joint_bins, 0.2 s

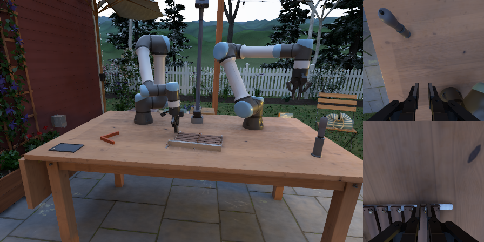R joints 26 2 139 142 86 -56, 324 -121 47, -1 9 -100, -99 13 2, 11. L joints -54 -28 119 91 90 -61, 338 573 290, -1 0 -100, -13 -99 0, 18. Camera 1563 51 470, -95 -11 -28, -12 99 1

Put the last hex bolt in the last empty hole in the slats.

117 117 127 116 133 115 45 128 128 128 128 128 128 53
